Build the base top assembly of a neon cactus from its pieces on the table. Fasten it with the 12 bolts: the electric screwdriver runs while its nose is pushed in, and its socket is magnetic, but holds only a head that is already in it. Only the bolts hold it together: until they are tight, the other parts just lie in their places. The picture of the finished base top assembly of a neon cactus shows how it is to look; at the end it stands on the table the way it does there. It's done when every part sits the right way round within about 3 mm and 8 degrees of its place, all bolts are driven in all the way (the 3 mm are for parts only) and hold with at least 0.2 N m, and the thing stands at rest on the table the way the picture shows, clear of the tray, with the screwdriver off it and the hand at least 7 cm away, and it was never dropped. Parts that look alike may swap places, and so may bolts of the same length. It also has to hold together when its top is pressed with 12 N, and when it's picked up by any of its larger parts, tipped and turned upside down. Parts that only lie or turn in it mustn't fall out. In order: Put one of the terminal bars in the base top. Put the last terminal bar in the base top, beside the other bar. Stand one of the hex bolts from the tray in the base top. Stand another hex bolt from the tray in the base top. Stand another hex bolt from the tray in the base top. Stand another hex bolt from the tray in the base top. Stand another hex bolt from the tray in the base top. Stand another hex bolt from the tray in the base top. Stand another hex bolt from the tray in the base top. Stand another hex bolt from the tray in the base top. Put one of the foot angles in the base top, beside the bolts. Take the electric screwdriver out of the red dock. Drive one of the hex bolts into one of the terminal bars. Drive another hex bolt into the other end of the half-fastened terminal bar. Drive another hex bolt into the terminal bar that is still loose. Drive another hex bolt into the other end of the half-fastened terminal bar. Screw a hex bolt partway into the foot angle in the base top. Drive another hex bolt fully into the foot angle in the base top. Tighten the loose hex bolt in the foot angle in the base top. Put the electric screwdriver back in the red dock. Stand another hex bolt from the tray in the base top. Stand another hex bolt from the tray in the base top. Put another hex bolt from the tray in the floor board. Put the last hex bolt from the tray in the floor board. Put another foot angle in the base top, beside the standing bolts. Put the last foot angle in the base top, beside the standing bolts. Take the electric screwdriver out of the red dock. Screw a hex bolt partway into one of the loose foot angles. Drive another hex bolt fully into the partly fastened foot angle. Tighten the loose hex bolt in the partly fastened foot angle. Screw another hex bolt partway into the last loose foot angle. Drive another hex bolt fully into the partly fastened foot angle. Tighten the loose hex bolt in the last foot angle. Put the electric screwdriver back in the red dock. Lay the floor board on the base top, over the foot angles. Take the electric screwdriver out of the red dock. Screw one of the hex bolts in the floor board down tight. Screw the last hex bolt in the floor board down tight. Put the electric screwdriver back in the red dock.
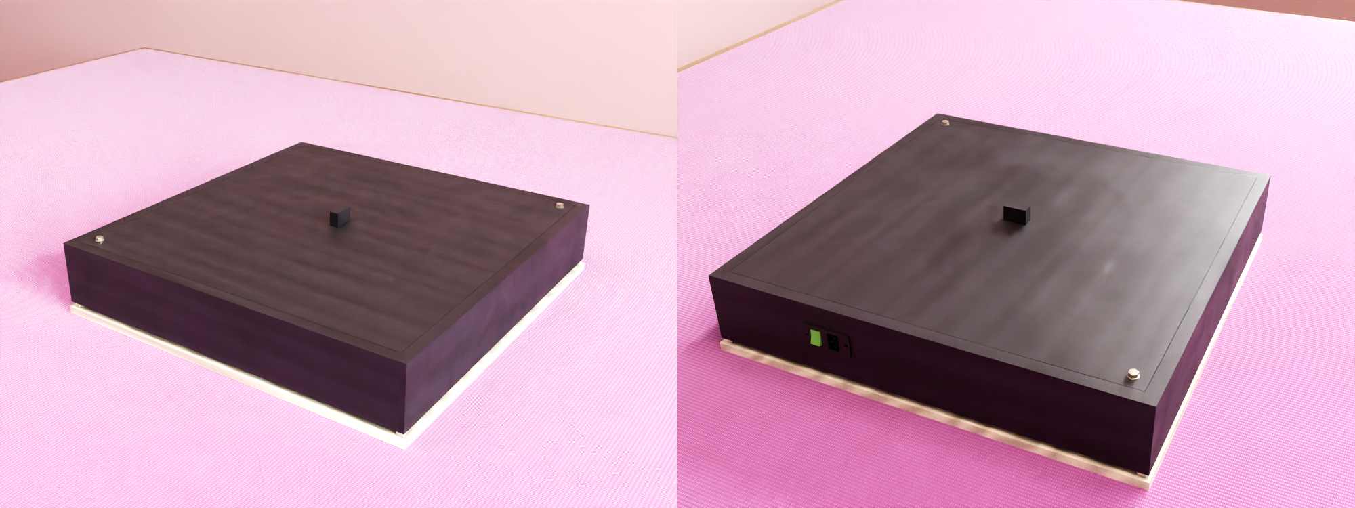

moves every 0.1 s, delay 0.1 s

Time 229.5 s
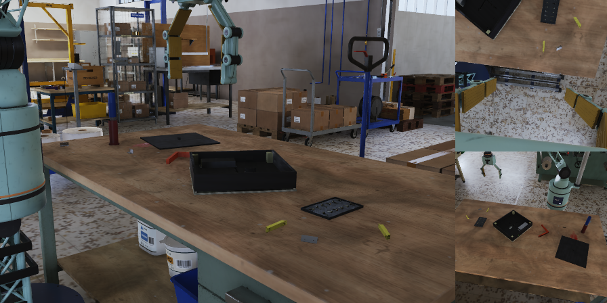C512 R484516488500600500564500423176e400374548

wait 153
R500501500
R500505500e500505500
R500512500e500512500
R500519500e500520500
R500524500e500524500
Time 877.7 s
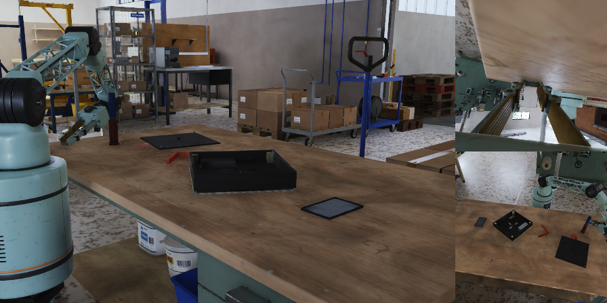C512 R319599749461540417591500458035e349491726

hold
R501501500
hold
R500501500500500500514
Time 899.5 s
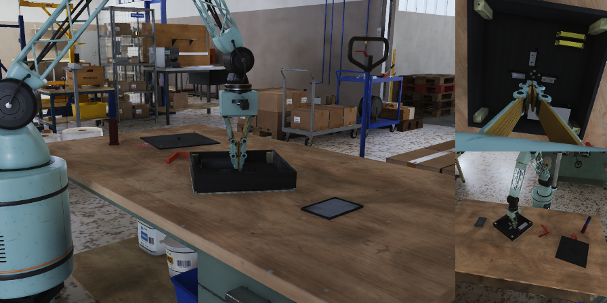C512 R508592620501600500401501488000e444410600

hold
hold
hold
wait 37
R500498500
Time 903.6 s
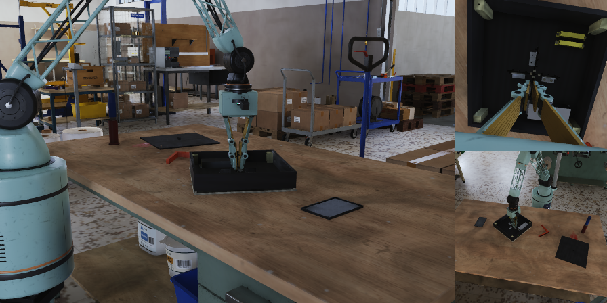C512 R508592620501600500401501488008e444410600

R500493500
R499486502500499500500
R495481505500498500500
R488478513500496500540
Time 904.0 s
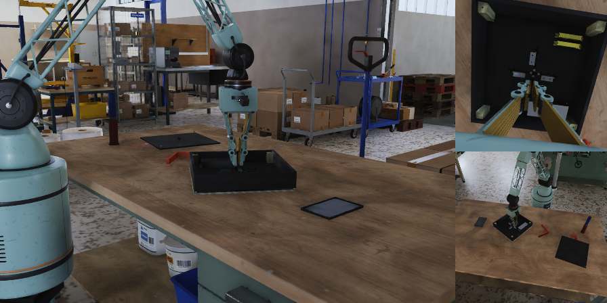C512 R507587621501600500401501486008e440407600

R477478524500492501540
R468480533499489501540
R463484535500488501538
R462486535500488501500
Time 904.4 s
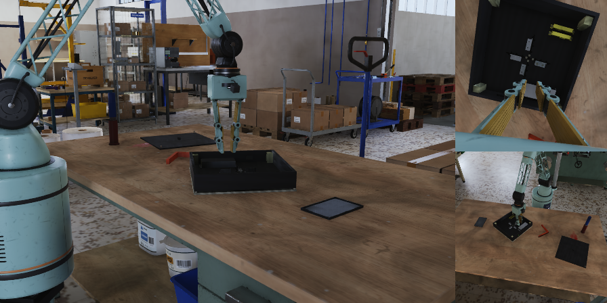C512 R494578633501600499404501472044e428400605

R463486535500488501500
R463485536501488501500
R463484534501488502500
R463484534501488502500
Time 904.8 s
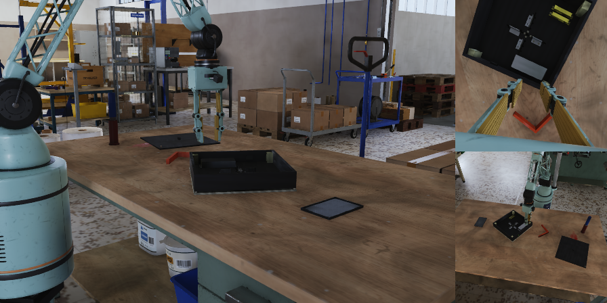C512 R478571648502600499411501455052e414394611

R463485536501488502500
R462486536501488502500
R462487536501488503500
R462487536501488503500
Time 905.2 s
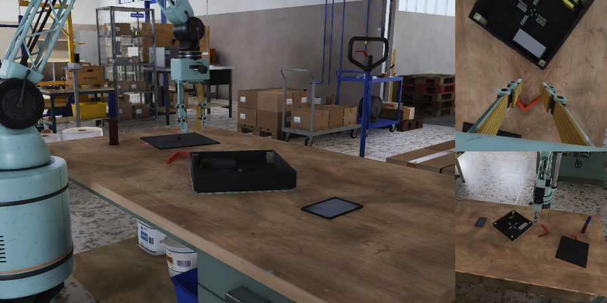C512 R462565664502600498420501440052e402391616

R462487535501488502500
R462487535502488502500
R462486535502487502500
R463485536501487503500
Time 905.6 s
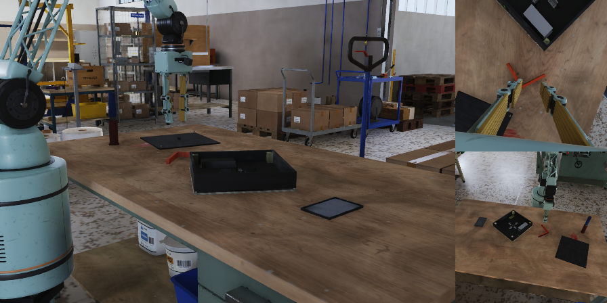C512 R446559679503600499433501426052e390388620

R463485536501488503500
R464485536501488502500
R462485536501488502500
R461486536501488502500
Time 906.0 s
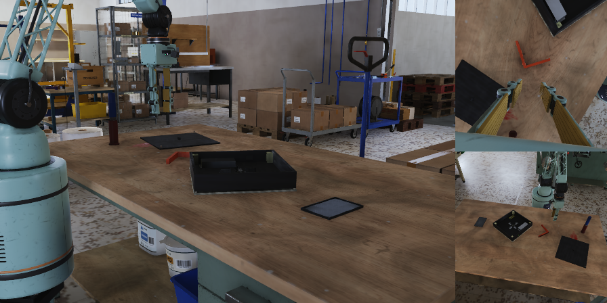C512 R430552694503600498447500415052e381387624

R461486535501488502500
R462486536502488503500
R463485537502488503500
R463485537501488502500
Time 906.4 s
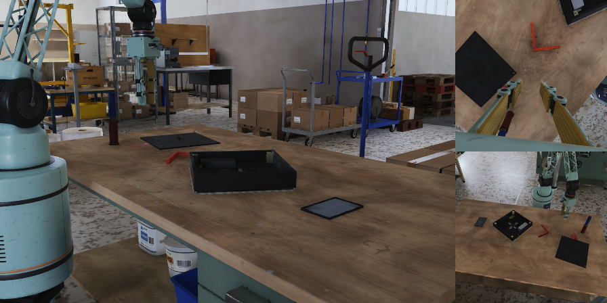C512 R414546710502600499463500407052e373386628

R462485537501488502500
R463486536501488502500
R463486536501487502500
R462486536501487502500
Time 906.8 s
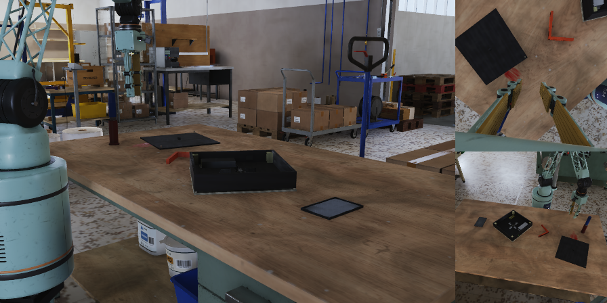C512 R397539725502600499481500402052e366388633

R463485537501488502500
R464486537501488502500
R463487537501488502500
R464489535501488502500
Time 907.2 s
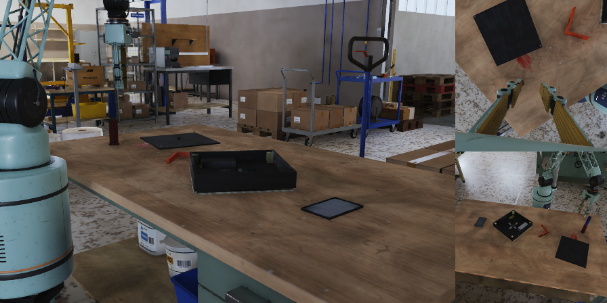C512 R382533741502600499499499400052e360390640

R468492532501489502500
R476499526501492502500
R485507516501495501500
R493510509
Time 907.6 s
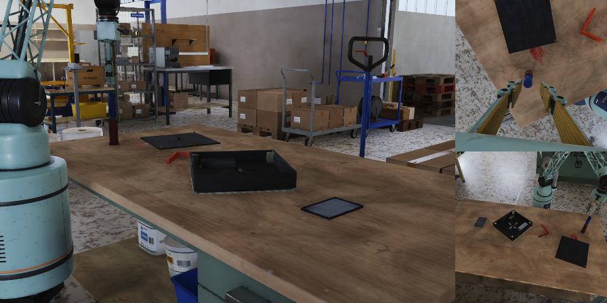C512 R371532751502600499512498401052e356394648

R498507503502499501500
hold
R500499499501500501500
R500500501
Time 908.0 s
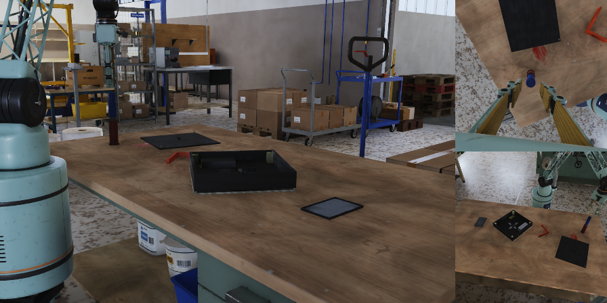C512 R370533752501600500513500401052e356394648

hold
hold
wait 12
R500502500
R501512500
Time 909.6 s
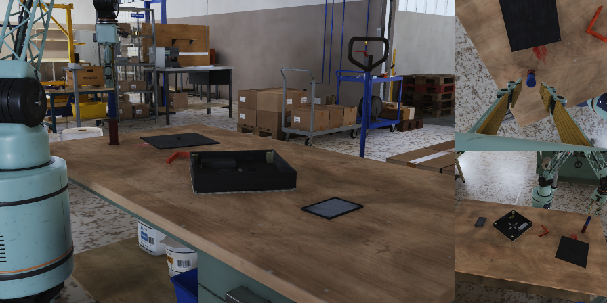C512 R370533752501600500513500401052e356394648

R501525501
R501537501
R501543499
R500545499
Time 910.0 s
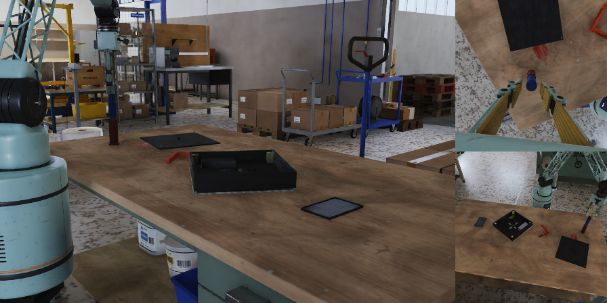C512 R370545752501600499513499401052e357398655

R499543499
R499538499
R499531498
R500521500
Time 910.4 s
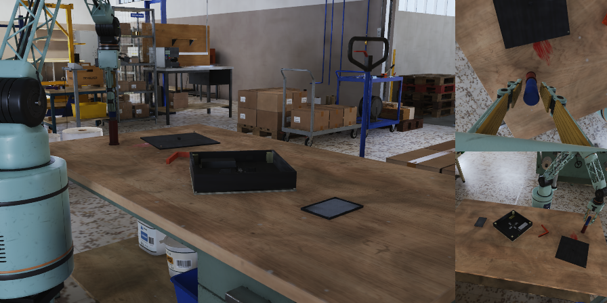C512 R370563752500600499513499401052e358404663

R500512500
R500505500
hold
hold
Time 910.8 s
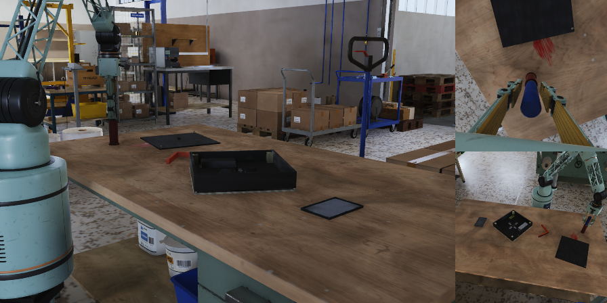C512 R370568752501600500513500401052e358405665

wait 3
R500500500500500500460
R500500500500500500460
R500500500500500500460
R500500500500500500460
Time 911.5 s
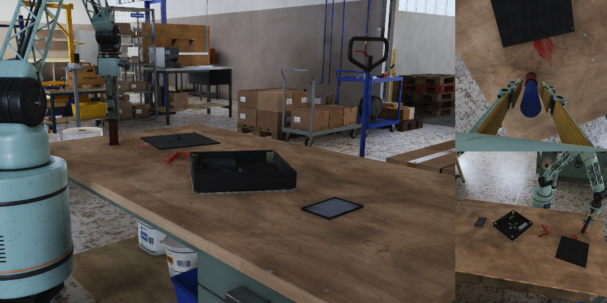C512 R370568752501600500513500401037e358405665

R500500500500500500490
R500500500500500500490
R500500500500500500490
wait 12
R500494500
R499485500
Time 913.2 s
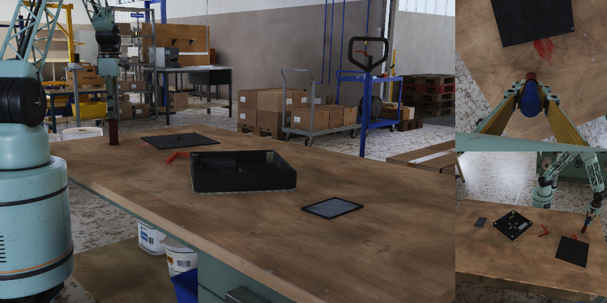C512 R370568752501600500513500401031e358404664

R499472500
R499460499
R500453499
R500450500
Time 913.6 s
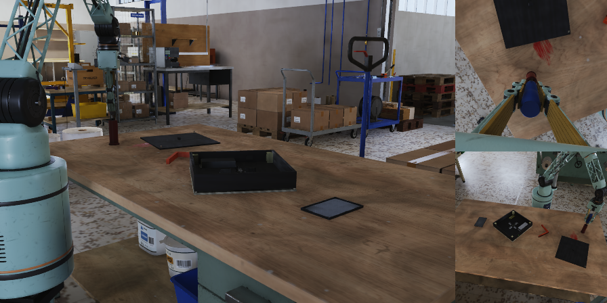C512 R370554752501600501513500401031e357398656

R502452499
R505454495
R514467486
R524484476
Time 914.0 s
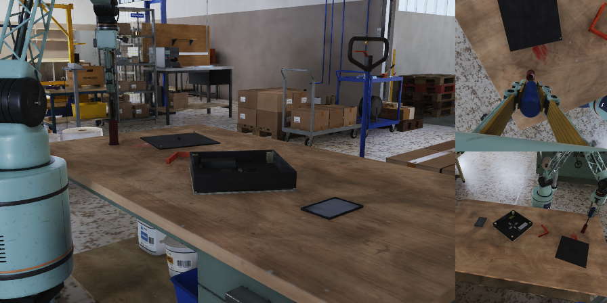C512 R371534750501600501513501401031e357393646

R528497473
R524499475
R518499482
R512499488
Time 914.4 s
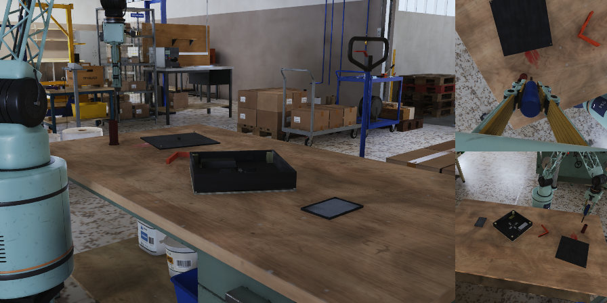C512 R382533739499600501512501401031e361389638

R507499493
hold
hold
hold
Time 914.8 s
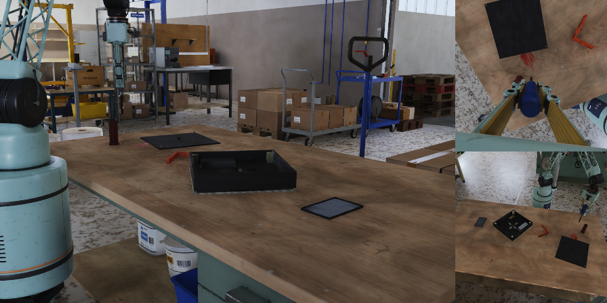C512 R384533737500600500513500401031e361389637

hold
hold
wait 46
R501499499
R504500496
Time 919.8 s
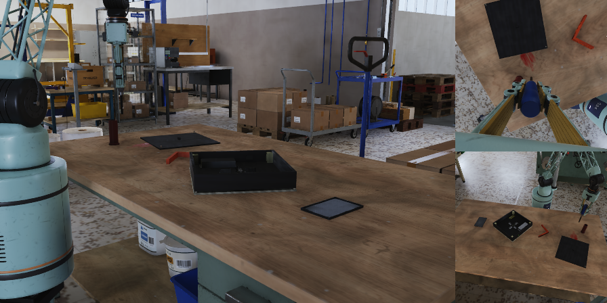C512 R384533737501600500513500401031e361389637

R509500492
R514501486
R520501480
R528503472
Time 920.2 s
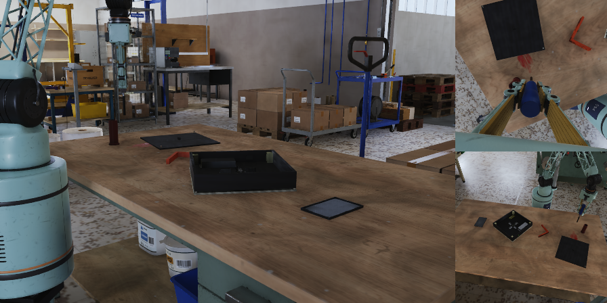C512 R390534731500600500513500401031e363387634

R535505465
R537506462
R536506462
R536505463
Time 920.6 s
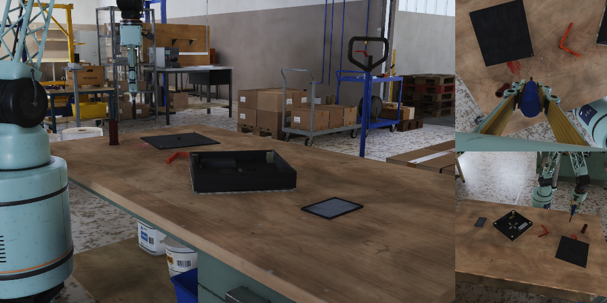C512 R406537715499600501513502401031e369385625

R537504463
R537505462
R537505462
R537504462
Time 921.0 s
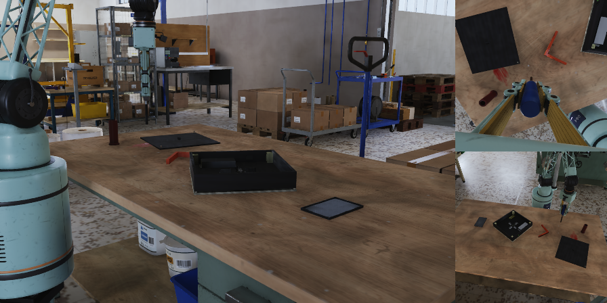C512 R421539699499600502513502401031e374383617

R536504462
R536504462
R537505462
R537506462
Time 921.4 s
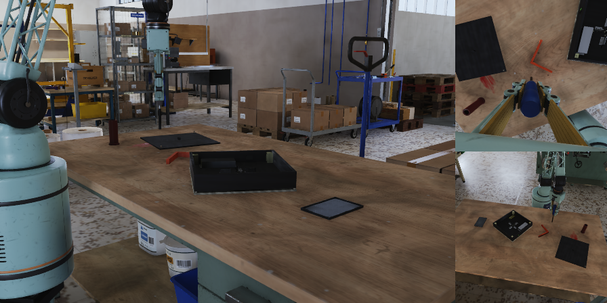C512 R437541682499600502513502401031e380382611

R536506463
R536505464
R537505464
R538506464499500498500
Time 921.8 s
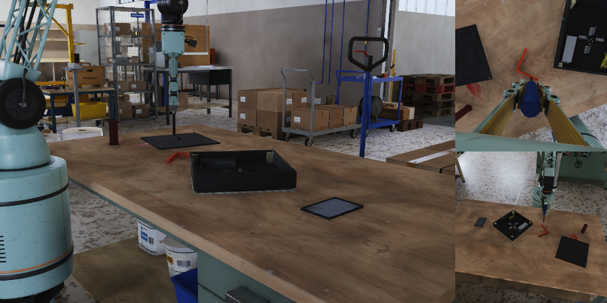C512 R453544667499600502513502401031e387383606

R538507463
R537506462
R537505462
R537504461
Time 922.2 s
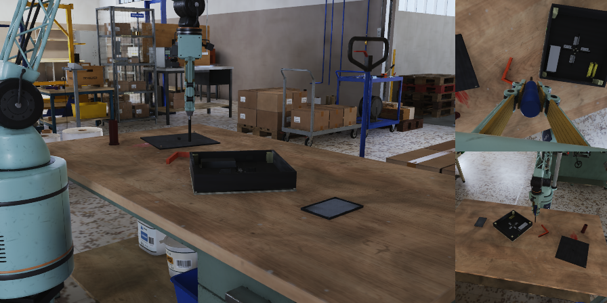C512 R469547650499600503513503401031e395384601

R538505461
R538506461
R538506462
R537506462
